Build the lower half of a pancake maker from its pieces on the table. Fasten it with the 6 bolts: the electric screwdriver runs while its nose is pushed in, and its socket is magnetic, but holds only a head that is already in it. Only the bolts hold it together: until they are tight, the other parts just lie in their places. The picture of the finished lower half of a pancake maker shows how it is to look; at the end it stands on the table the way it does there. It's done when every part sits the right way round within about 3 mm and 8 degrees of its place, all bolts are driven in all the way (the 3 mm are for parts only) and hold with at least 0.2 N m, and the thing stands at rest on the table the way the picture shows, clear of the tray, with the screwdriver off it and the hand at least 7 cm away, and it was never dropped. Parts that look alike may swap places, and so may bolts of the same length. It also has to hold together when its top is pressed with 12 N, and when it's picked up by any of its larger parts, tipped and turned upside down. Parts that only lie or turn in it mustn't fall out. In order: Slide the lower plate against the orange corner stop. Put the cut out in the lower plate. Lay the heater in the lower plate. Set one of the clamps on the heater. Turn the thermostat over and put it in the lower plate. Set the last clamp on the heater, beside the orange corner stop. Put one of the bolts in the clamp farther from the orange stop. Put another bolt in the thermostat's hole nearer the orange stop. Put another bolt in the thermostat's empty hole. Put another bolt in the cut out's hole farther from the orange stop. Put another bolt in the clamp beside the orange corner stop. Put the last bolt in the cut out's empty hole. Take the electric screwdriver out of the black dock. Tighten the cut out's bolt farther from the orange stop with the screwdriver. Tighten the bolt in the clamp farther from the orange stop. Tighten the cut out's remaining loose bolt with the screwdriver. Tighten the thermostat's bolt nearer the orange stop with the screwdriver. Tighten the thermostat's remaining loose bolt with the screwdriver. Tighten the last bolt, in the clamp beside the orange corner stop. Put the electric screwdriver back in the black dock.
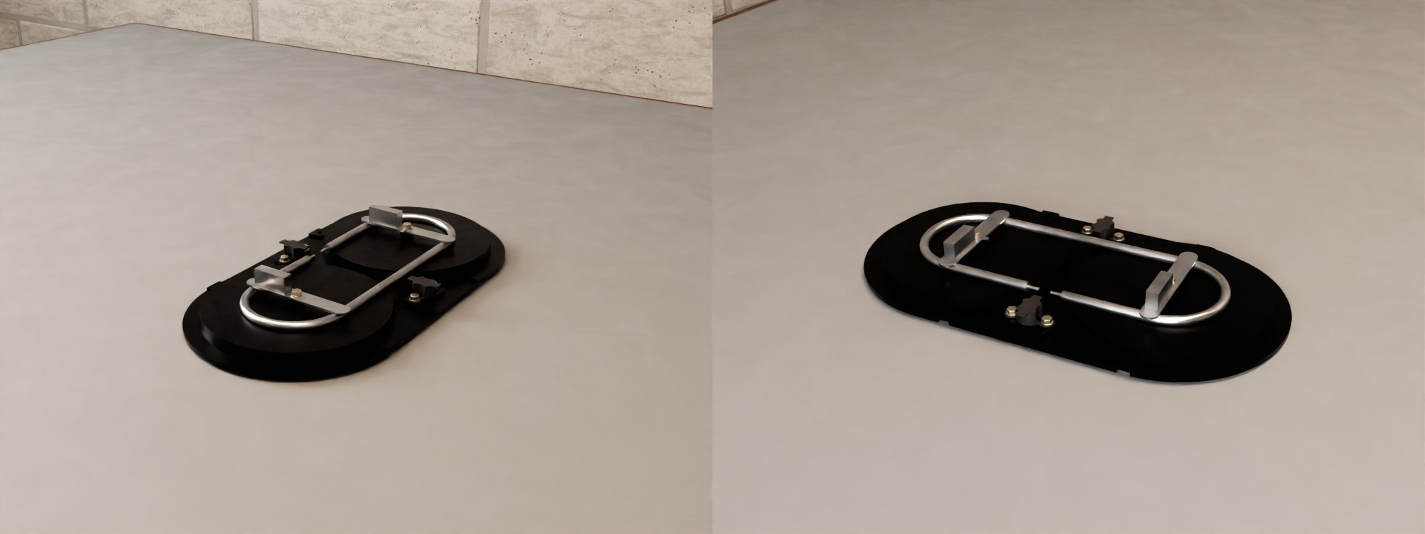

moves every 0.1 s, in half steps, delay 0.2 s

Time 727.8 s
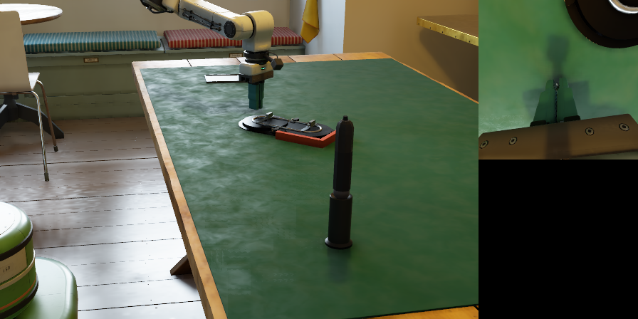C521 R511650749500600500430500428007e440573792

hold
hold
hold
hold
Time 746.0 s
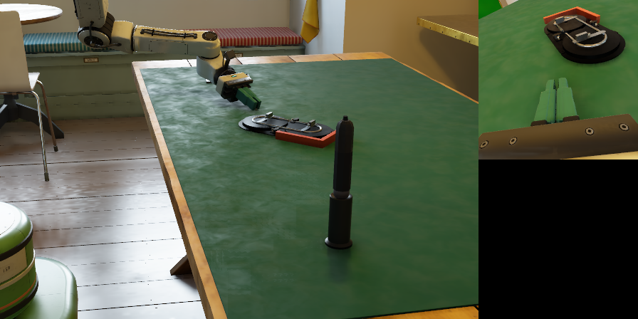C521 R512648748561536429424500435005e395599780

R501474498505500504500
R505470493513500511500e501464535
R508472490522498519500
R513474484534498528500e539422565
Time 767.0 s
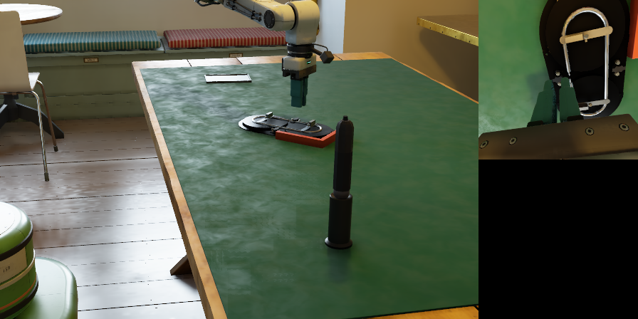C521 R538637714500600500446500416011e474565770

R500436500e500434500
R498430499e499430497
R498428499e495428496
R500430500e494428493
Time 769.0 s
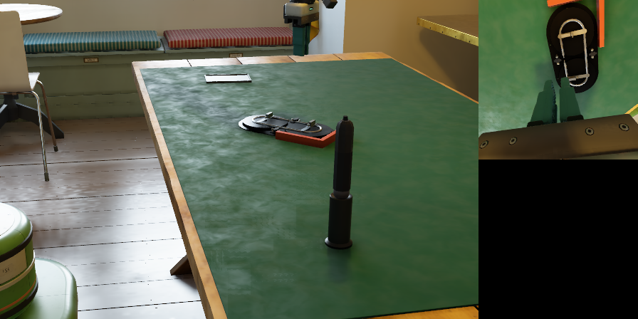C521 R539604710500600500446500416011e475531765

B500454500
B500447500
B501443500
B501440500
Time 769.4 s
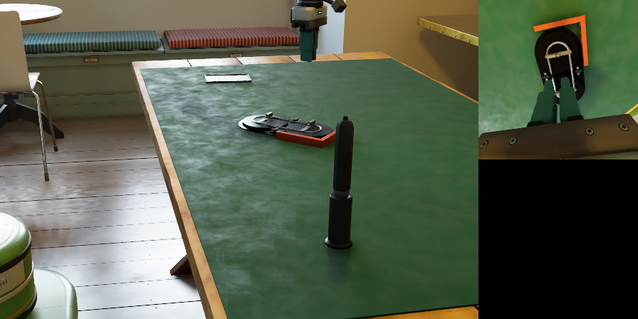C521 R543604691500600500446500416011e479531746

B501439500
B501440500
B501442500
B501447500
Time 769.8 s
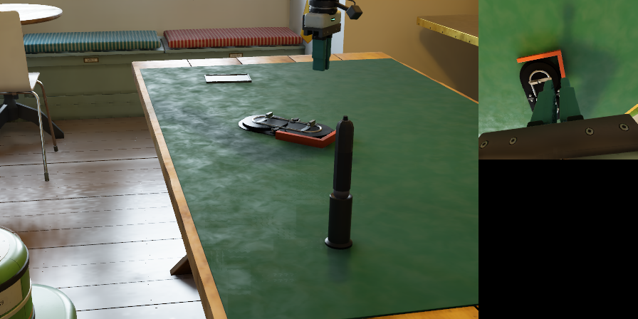C521 R549604665500600500446500416011e485531721

B501454500
B501462500
B500471500
B500481500
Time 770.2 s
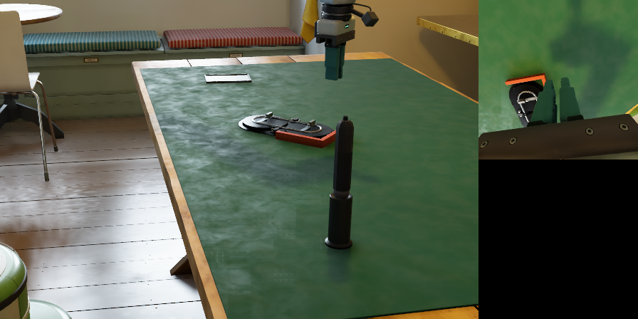C521 R553604647500600500446500416011e489531705

B500491500
hold
hold
hold
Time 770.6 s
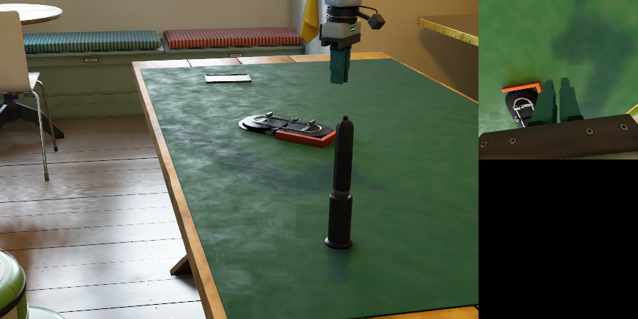C521 R554604641500600500446500416011e490531696

hold
hold
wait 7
R500496496500502500539
R499490487500504500500
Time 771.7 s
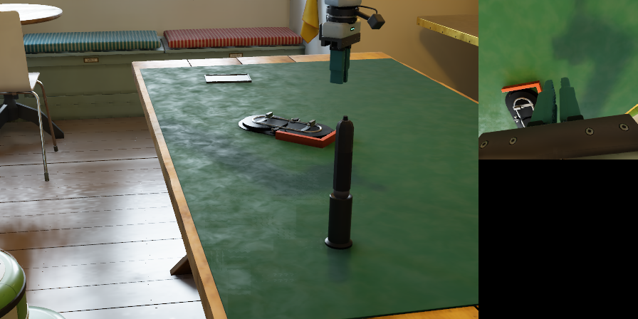C521 R554604641500600500446500416011e490531696

R497480469500506500500
R495468451500510500500
R493460435500516500500
R490458421500518500500
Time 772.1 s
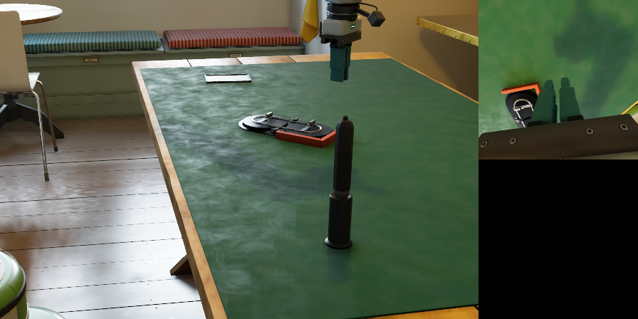C521 R554601636500600500443500418013e492530695

R488464409500520500500
R489472406500522500500
R491480402500524500500
R492492398500524500500
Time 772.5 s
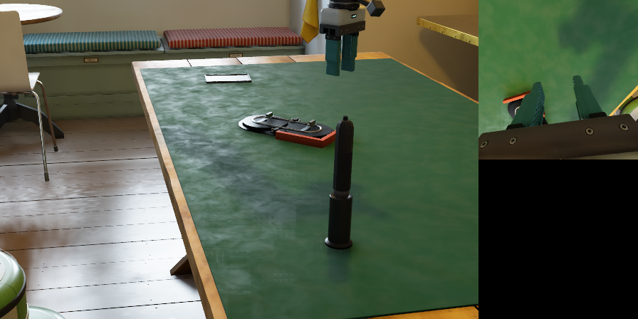C521 R552594619500600500433500426049e498526688

R491498396500524500500
R490496398500524500500
R492488400500524500500e524498421
R491482402498522499500
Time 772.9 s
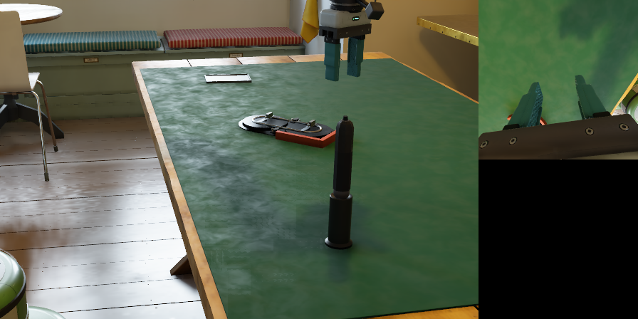C521 R551592596500600501419500441050e508524669

R491472406498520499500
R491462408500520500500
R491460408500518500500
R488468409500514500500
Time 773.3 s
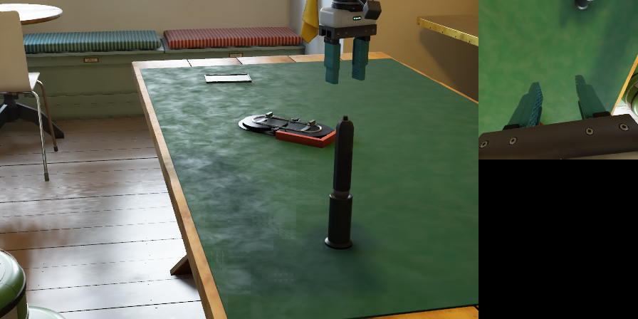C521 R549586576500600500411500454050e512521653

R488482409500510500500
R486500404
R484512408
R485516417
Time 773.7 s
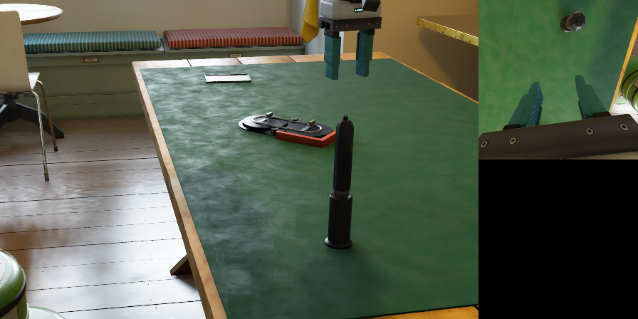C521 R547583557500600501408500461050e513517635

R489514435
R491510456
R497506475499502497500
hold
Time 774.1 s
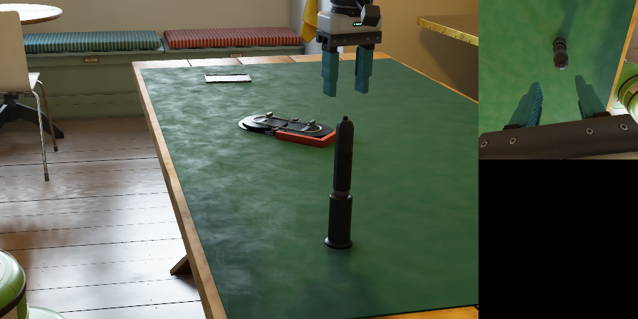C521 R545585543499600501408500461050e512518623

hold
hold
hold
hold
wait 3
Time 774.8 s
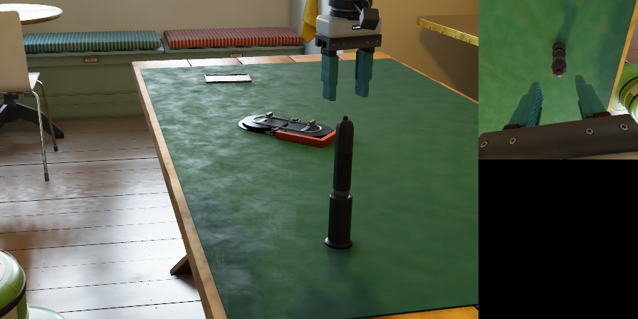C521 R544586541501600500408501462050e511518620

hold
R499506497
R498518493500504500500
R498536489500508500500
R500550489500508500500
R501560492500506500500
R502564494
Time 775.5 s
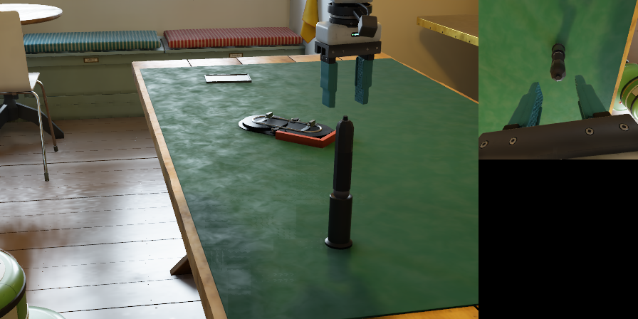C521 R544590540500600500407500464050e510520618

R503568497
R503568499
R500560500
R499548502
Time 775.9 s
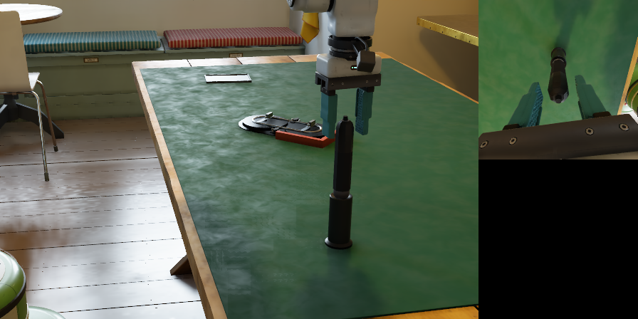C521 R545605539500600500406500467050e506527612

R499532502
R500518500
R498508499
hold
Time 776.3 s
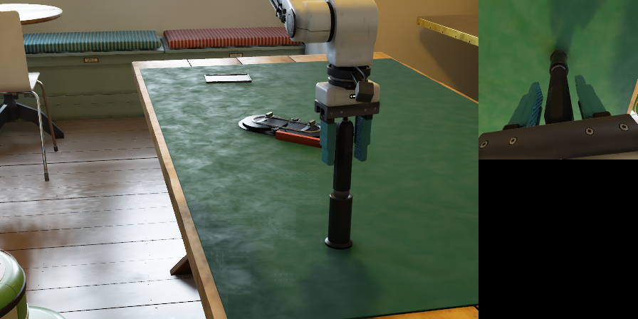C521 R545614539500600500406500467050e504531610

hold
R500502500
hold
hold
R498502499500500500460
R498502499500500500460
R498502499500500500460
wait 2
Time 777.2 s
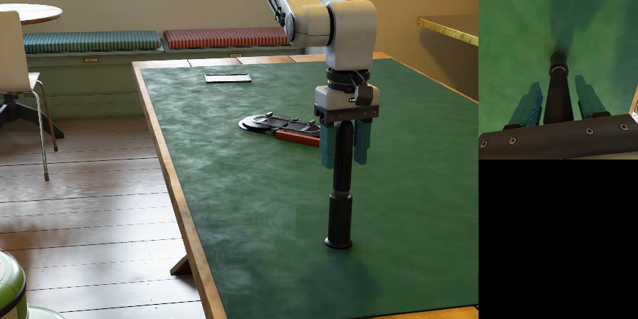C521 R545614539501600500406501467050e504531610

R500502500500500500460
R500502500500500500463
hold
hold
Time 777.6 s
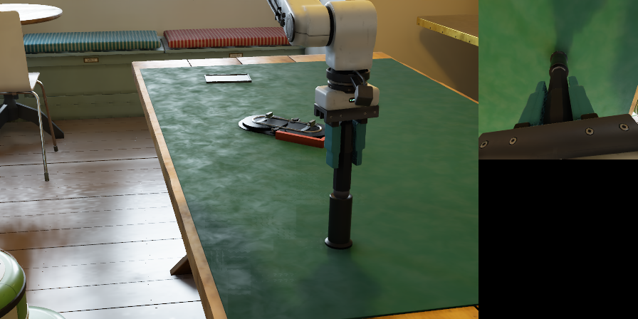C521 R545614539500600500406500467029e504531610

R499502502500500500500
hold
hold
hold
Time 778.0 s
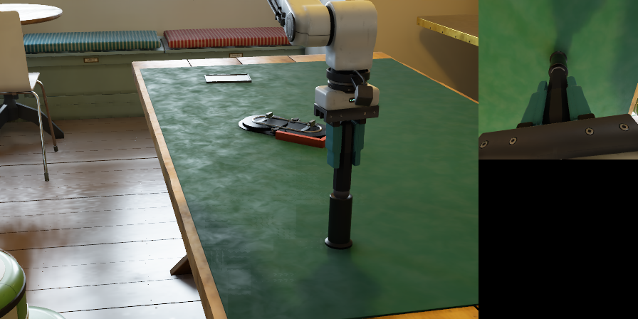C521 R545614539500600500406500467028e504531610

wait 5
R499500502
R499490502
R499478502
R500454500
R501434498
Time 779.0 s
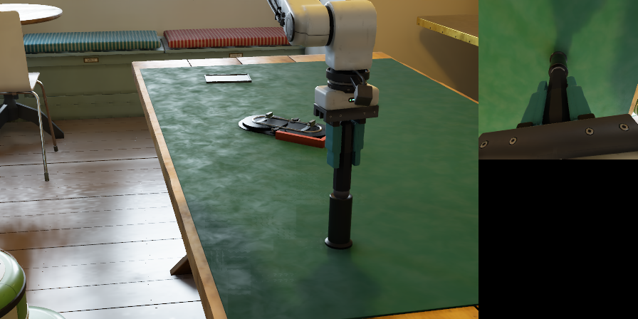C521 R545614539500600500406500467028e504531611

R501418498e517468517
R498412499
R500416506
R500424517
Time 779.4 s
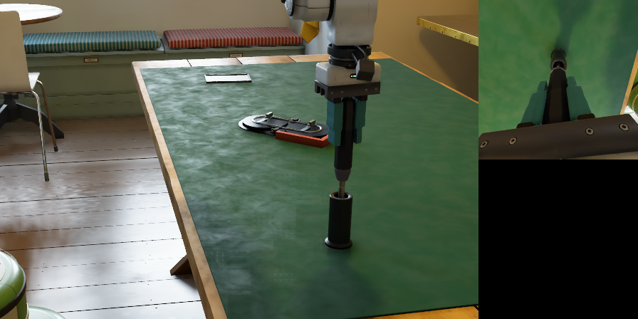C521 R545602539500600500406500467028e507526614

R499442536
R497462557
R496484582
R495500597
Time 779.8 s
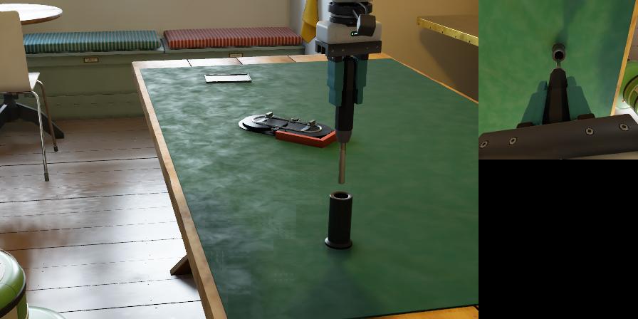C521 R544586544500600500406500467028e512519625

R494508605
R494510605
R495510606
R495512606
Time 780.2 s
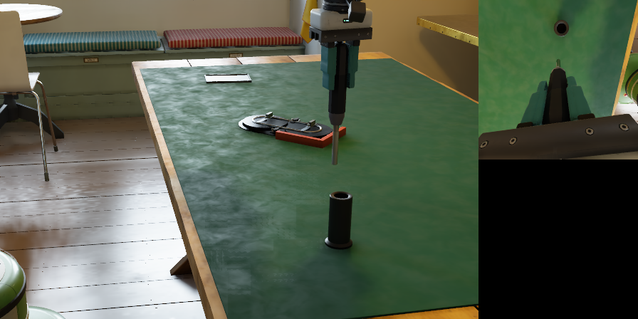C521 R543586564501600500406500467028e513520647

R496510610e478514601
R495508612
R493508611
R492512609
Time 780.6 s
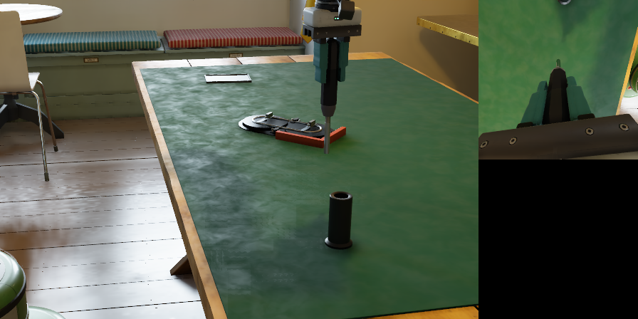C521 R542589583500600500406500467028e510522663

R495510606
R496508604
R496506604
R495510606
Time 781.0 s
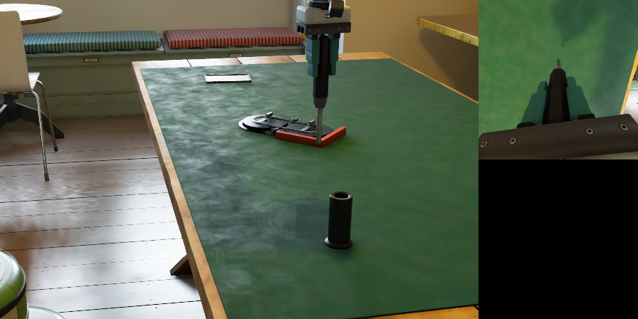C521 R541591606500600500406500467028e502523682

R495508606
R495508606e446500567
R495506607
R493506611
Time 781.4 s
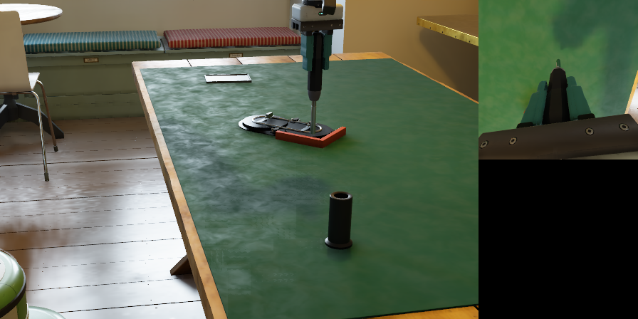C521 R540594628500600500406500467028e492522698

R497506613
R498508611
R494510609
R492508609
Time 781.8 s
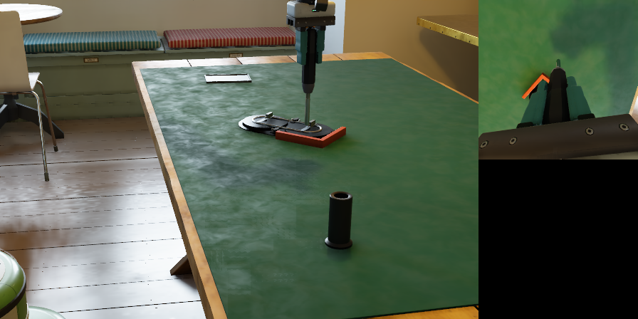C521 R539596653500600500406500467028e477520714

R493508607e445496537
R495510606
R495514597
R494516592
